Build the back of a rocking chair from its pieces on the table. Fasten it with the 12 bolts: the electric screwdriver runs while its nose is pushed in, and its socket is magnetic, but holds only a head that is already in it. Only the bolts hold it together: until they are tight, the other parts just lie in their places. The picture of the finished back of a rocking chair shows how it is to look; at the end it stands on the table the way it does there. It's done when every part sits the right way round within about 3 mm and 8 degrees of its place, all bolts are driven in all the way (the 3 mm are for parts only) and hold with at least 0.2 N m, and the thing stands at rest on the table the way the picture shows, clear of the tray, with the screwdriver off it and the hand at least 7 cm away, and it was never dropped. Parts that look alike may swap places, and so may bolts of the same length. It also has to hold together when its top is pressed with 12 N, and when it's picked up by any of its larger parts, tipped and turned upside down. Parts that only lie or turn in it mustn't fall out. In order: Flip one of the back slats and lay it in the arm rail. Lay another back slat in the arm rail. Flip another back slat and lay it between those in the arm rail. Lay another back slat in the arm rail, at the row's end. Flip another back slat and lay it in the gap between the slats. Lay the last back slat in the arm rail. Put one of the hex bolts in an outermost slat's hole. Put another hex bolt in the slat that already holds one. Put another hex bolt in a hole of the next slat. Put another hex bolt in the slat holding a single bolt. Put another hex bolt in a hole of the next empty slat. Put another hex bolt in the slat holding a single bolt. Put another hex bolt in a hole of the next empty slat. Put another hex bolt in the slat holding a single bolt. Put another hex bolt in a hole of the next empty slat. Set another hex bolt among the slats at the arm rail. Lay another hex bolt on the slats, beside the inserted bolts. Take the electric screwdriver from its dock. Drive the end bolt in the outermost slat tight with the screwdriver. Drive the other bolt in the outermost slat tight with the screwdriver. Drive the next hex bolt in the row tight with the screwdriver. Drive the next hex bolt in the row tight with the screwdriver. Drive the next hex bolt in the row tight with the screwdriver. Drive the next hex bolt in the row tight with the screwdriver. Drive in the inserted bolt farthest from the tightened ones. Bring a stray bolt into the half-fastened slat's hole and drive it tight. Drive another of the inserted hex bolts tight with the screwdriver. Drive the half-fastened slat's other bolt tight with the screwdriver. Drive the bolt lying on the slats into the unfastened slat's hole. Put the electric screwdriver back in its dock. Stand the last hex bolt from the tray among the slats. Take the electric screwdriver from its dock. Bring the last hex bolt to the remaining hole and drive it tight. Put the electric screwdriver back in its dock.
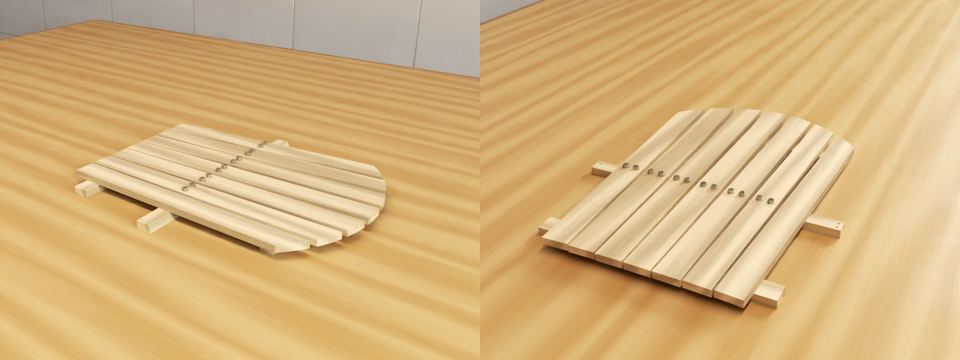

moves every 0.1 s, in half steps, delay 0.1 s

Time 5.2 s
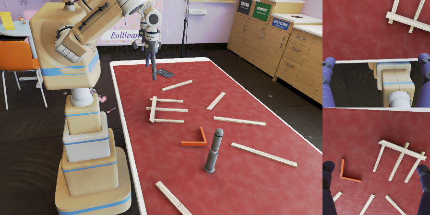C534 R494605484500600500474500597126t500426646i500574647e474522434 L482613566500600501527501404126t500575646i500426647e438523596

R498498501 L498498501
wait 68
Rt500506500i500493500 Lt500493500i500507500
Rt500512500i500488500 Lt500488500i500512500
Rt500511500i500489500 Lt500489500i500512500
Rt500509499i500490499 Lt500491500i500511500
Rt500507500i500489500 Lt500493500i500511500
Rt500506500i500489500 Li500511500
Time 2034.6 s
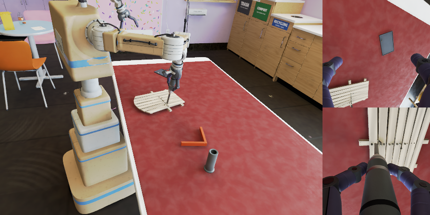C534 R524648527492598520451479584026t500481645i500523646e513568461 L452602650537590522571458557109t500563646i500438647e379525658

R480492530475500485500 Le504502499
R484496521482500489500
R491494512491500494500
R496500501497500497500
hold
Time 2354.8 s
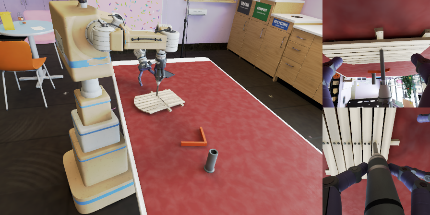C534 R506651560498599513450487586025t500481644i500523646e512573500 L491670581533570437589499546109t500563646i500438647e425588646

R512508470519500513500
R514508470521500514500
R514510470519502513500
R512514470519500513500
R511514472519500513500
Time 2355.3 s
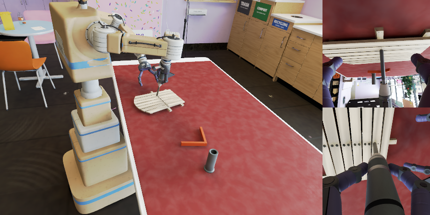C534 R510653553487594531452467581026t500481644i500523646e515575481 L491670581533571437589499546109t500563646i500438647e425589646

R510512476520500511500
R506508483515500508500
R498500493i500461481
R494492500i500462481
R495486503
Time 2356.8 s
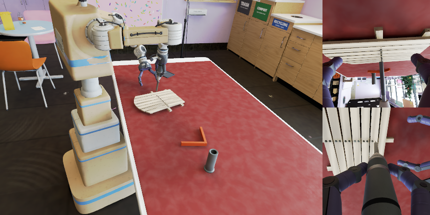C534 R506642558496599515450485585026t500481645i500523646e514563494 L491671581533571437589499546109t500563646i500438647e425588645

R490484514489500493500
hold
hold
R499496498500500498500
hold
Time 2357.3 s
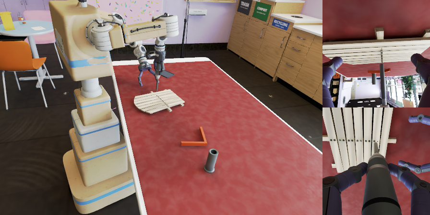C534 R505641561500600508449493586026t500481645i500523646e510558504 L491670581533571437589499546109t500563646i500438647e425588646

hold
hold
hold
hold
hold
Rt500526487
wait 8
Ri500462482
hold
hold
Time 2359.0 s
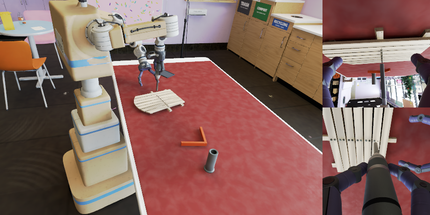C534 R505641561501600508449494586026t500481645i500523646e510558504 L491670581533571437589499546109t500563646i500438647e425588646

hold
Ri500461481
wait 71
L496494501
L492488508504498501500
L487478519506496500500
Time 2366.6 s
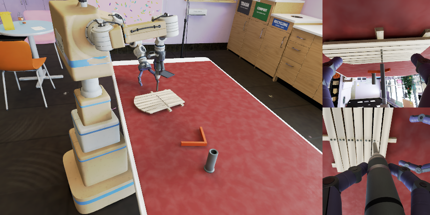C534 R505641561501600508449494586026t500481645i500523647e510558504 L490670581533571437589499546109t500563646i500438647e425588646

L479464534512496501500
L472450546516494500500
L462438559522492502500
L459430564524492502500
L458424568524490502500
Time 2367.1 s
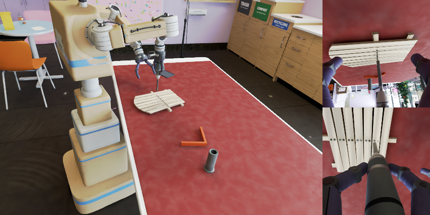C534 R505641561501600508449494586026t500481645i500523647e510558504 L484659593537579451586492551109t500563646i500438647e419577655

L458424568524490504500e465416526
L458424568526490504500
Ri500462481 L458426568526490503500
L456428569526490503500
L459424566526490504500e456428501
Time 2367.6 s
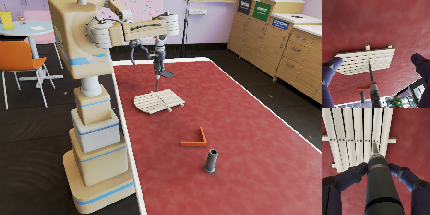C534 R505641561501600508449494586026t500481645i500523647e510557505 L473639612540588473580481556109t500563646i500438647e408555662

L459422566526490504500
L456422567526490504500
L460422566526490504500
L460426570526490504500e457442489
L458424570526490504500
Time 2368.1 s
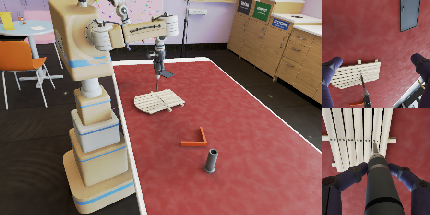C534 R505641561501600508449494586026t500481645i500523647e510558504 L463620631540592497576469558109t500563646i500438647e394539663

L458424570526490503500
L460430560524490502500
L467442549520490503500
L477460533514494503500
L486474521510496502500
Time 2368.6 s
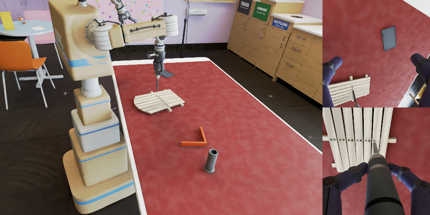C534 R505641561501600508449494586026t500481645i500523647e510558504 L453603648538591518571459557109t500563646i500438647e382528661

L494486509
hold
hold
hold
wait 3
B499498499
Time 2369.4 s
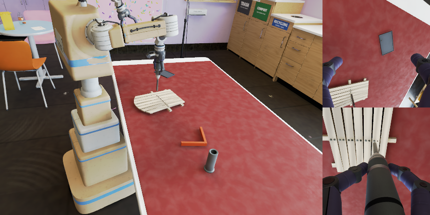C534 R505641561501600508449494586026t500481645i500523647e510558504 L452601650537591521571458557109t500563646i500438647e380527660

B498489496
B495476492
L503494488502500500500 B492464488
B490454484
B488446481
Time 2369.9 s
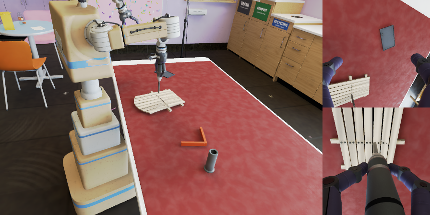C534 R508641550501600508451494587026t500481645i500523647e513558492 L457602640537591521572458555109t500563646i500438647e387526651

B487442479
B486439478
B487441479
B488448482
B490455484
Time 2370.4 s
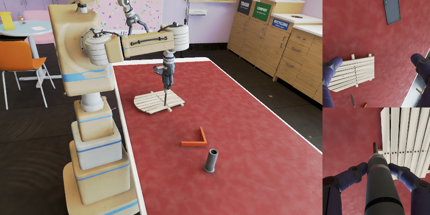C534 R518641512502600508458493590026t500481645i500523647e518558456 L474601606538590518576458549109t500563646i500438647e403527623

B493467488
B496479493
B498490497
B499490496
B498479493
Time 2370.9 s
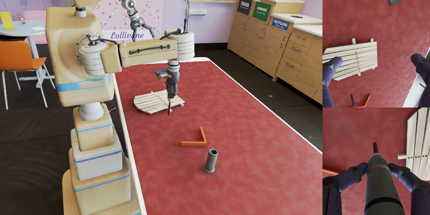C534 R522641493502600508461493592026t500481645i500523647e519558437 L481601588539590517578458547109t500563646i500438647e411527608

B497466489
B497454484
B496446481
B495439479
B495438478
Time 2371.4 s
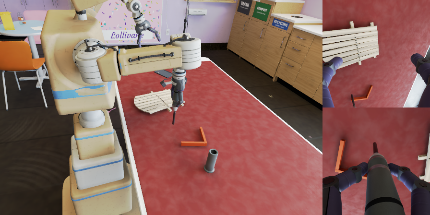C534 R528641469502600508466494594026t500481645i500523647e523558412 L492601566540590515580458543109t500563646i500438647e424526588

B495439478
B495444480
B496452483
B497463487
Ri500462482 B498474492
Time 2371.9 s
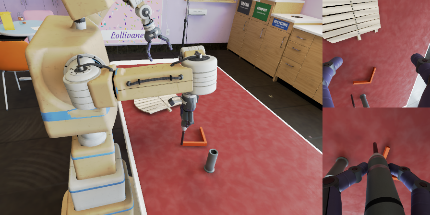C534 R535641432503600508473493596026t500481645i500523647e526558376 L507601531541590512583458537109t500563646i500438647e440527559

hold
hold
hold
hold
hold
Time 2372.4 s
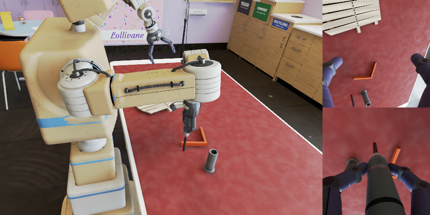C534 R536641425503600507474494596026t500482645i500524647e527558369 L509602525541591511583458536109t500563646i500438647e443527553

hold
hold
hold
hold
hold
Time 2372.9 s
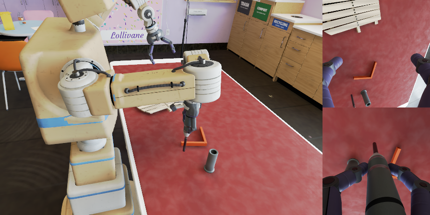C534 R536641424503600507474494596026t500482645i500524647e527558369 L509601524541590511583458536109t500563646i500438647e443527553

hold
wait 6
R503486495
R513472491e495470497
R529450485e489442495
R543428478e483422496
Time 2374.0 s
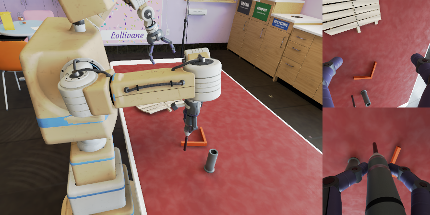C534 R538638424503600508474494596026t500482645i500524647e527555368 L509601524541591511583458536109t500563646i500438647e443527553

R554420474e478426498
R561426472e476436504
R561452470
R563474471i500461481
R559492470
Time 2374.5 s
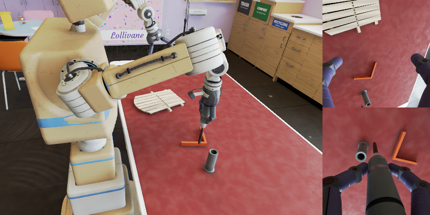C534 R552622418503600508474493596026t500482645i500524647e522539367 L509601524541590511583458536109t500563646i500438647e443527553

R555498471
R541500477
R527498484
R512498493
hold
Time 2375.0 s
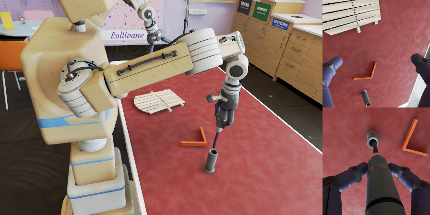C534 R565622412503600508474493596026t500482645i500524647e522541370 L509601524541590511583458536109t500563646i500438647e443527553

R497496497
hold
hold
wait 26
R497498497
R497502497
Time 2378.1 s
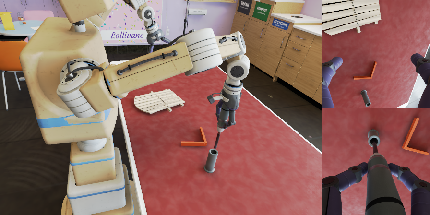C534 R566622412503600507474494596026t500482645i500524647e522541370 L509601524541590511583458536109t500563646i500438647e443527553

R497508497
R497514497
R497522497
R497528497502500500500
R496536499
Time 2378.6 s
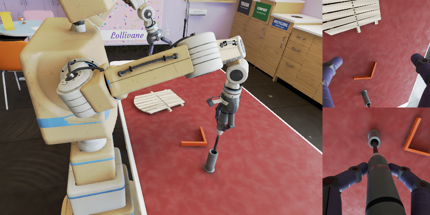C534 R566626412503600507474494596026t500482645i500524647e523543370 L509601524541590511583458536109t500563646i500438647e443527553

R496542499
R497548497
R497556497
R497560497
R497556497
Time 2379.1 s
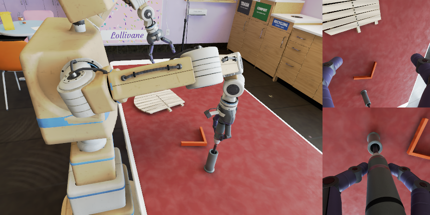C534 R566639412502600508474493596026t500482645i500524647e526551369 L509601524541590511583458536109t500563646i500438647e443527553

R496544499
R496532499
R499518498
R499504498
R497498497
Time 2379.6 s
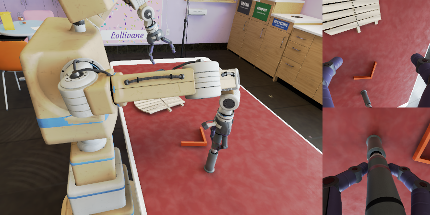C534 R566651412503600508474493596026t500482645i500524647e527559370 L509601524541590511583458536109t500563646i500438647e443527553

hold
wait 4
R497498497
R497502497
R499504498
R499506498
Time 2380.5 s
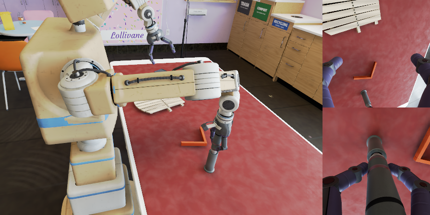C534 R566652411503600508474493596026t500482645i500524647e527560370 L509601524541590511583458536109t500563646i500438647e443527553

R497506497
R497506495
R497496497
hold
R499496498
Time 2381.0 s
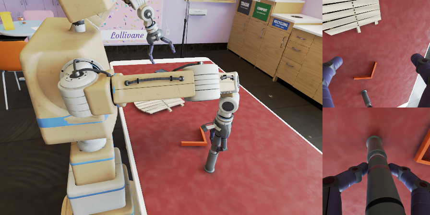C534 R566653412503600508474493596026t500482644i500524647e527561370 L509601524541590511583458536109t500563646i500438647e443527553

hold
hold
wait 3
R497498495t500523489i500464484
Rt500511496i500483495
Rt500499500i500500501
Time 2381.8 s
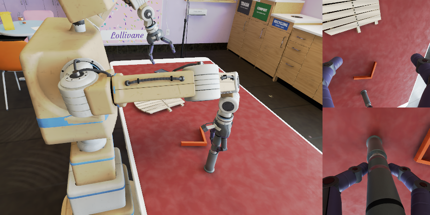C534 R566653412503600508474493596026t500482644i500524647e527561370 L509601524541590511583458536109t500563646i500438647e443527553

Rt500497500i500502500
Rt500495500i500504500
Rt500485501i500511499
Rt500481501i500517498
Ri500514499
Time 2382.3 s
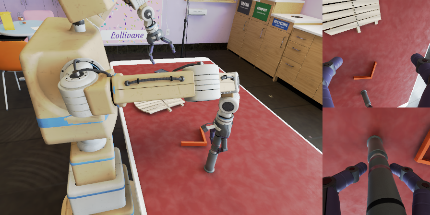C534 R566653411503600508474493596038t500475645i500530647e527561370 L509601524541590511583458536109t500563646i500438647e443527553

Ri500507499
Ri500501500
Ri500499500
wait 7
R499496498
R499492498
R497486497i500499500
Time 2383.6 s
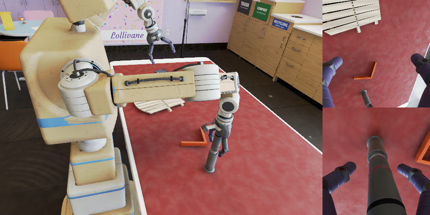C534 R566653411503600508474493596065t500460646i500541646e527561370 L509601524541590511583458536109t500563646i500438647e443527553

R495474497
R495458495
R496440493
R496426491
R495414488
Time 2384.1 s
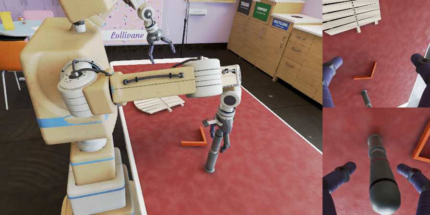C534 R566645411503600508474493596064t500460646i500541646e527555368 L509601524541590511583458536109t500563646i500438647e443527553

R495410488
R494416492
R491430494
R493450496
R497468497
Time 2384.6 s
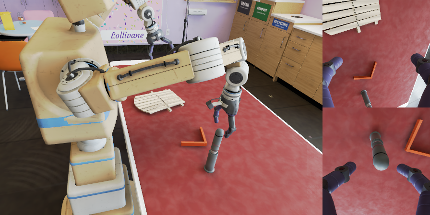C534 R565625409503600508474493596064t500460646i500541646e523543365 L509601524541590511583458536109t500563646i500438647e443527553

R499484498
R497494497
hold
hold
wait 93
R499482498
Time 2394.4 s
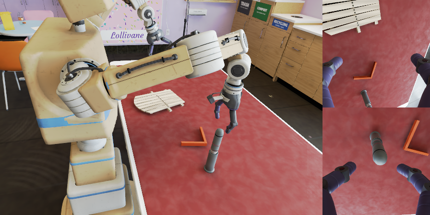C534 R565620409503600508474493596064t500460646i500541646e523541366 L509601524541590511583458536109t500563646i500438647e443527553

R499454498e487472517
R497434497
R496426499e474456529
R498440500
R498468500
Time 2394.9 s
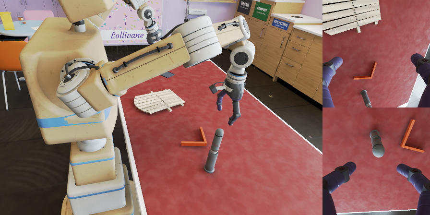C534 R565610408503600508474493596064t500460646i500541646e519533368 L509601524541590511583458536109t500563646i500438647e443527553

hold
hold
hold
hold
R497498497
B500501499
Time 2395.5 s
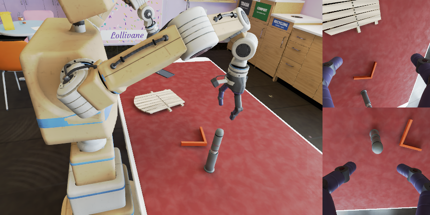C534 R565604409503600508474493596064t500460646i500541646e517531370 L509601524541590511583458536109t500563646i500438647e443527553

B499509495
B498521488
B498535480
B497546473
B497553469
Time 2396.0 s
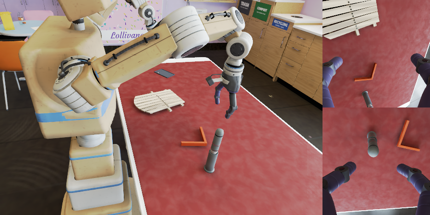C534 R561605412503600508478492597064t500460646i500541646e512531375 L510601530541590510585458532109t500563646i500438647e444527561

B497555468
B497556468
B497550471
B497539477
B498526485
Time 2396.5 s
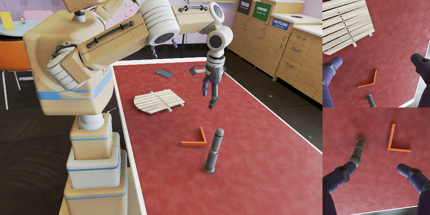C534 R551604425504600508488493599064t500460646i500541646e498531393 L513601547542591505588458523109t500563646i500438647e451527584

B499513493
B498509495
B495517489
B492530481
B490541475
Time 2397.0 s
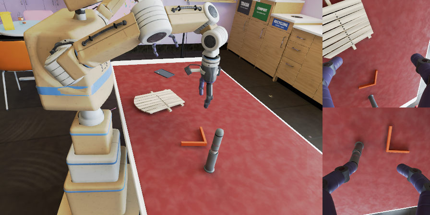C534 R546605427504600508493492599064t500460646i500541646e493531399 L514601552542591504589458519109t500563646i500438647e454527593

B489547471
B488551468
B488550469
B488547471
B490540476
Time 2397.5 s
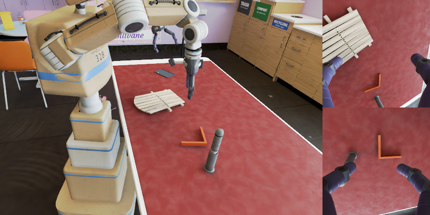C534 R533604441505600507504493600064t500460646i500541646e477531417 L515601568542591498590458509109t500563646i500438647e459527613

B493529482
B496517490
B497508495
B495511493
B491522486
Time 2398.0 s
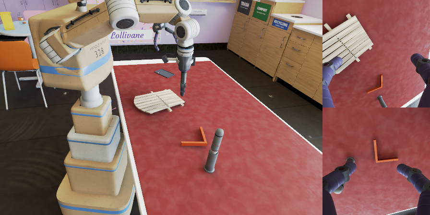C534 R528605446505600507509493599064t500460646i500541646e470531426 L516601574542591497591458504109t500563646i500438647e463527623

B486532479
B482541473
B480546470
B480548469
B481547470
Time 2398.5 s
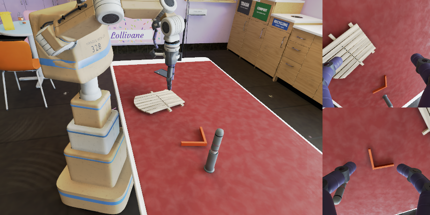C534 R515604457506600506518493598064t500460646i500541646e457531440 L514601586542590493591458497109t500563646i500438647e466527638

B482543472
B486533478
B490523485
B495511493
hold
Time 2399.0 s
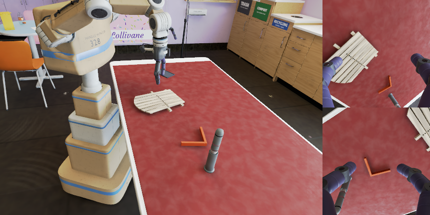C534 R505604467506600506526493596064t500460646i500541646e445531456 L514601595541590489590458489109t500563646i500438647e471527652

hold
hold
hold
hold
hold
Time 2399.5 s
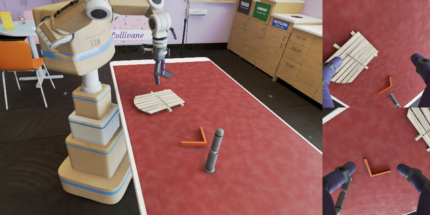C534 R505604467506600506526493596064t500460646i500541646e444531457 L514601595541590489590458489109t500563646i500438647e471527653

hold
hold
hold
hold
hold
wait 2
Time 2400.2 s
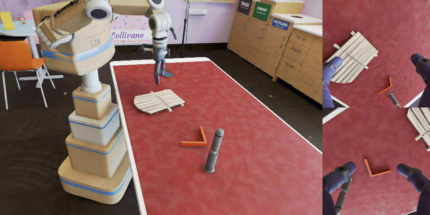C534 R505604467506600506526493596064t500460646i500541646e444531457 L514601595541590489590458489109t500563646i500438647e471527653

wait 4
Lt500498500i500502500
L497504503498492501500t500495500i500505501
L496512509493482504500t500491501i500512502
L495524519488468507500t500486501i500520502
L495536530481452512500t500484501i500523501
L494548540476436514500t500487500i500519499
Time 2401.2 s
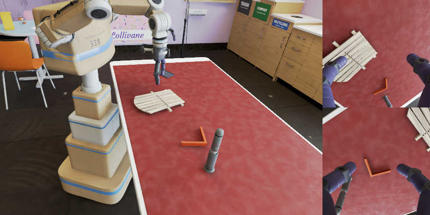C534 R505604467506600506526493596064t500460646i500541646e444531457 L514604597540591490592460503090t500554647i500448648e472529654

L493554546473428516500t500487498i500516497
L492560549473422516500t500488497i500514496e500542531
L489560551475422516500t500488498i500511497
L489560551477418517500t500490497i500510497
L490558549478420515500t500493497i500507498
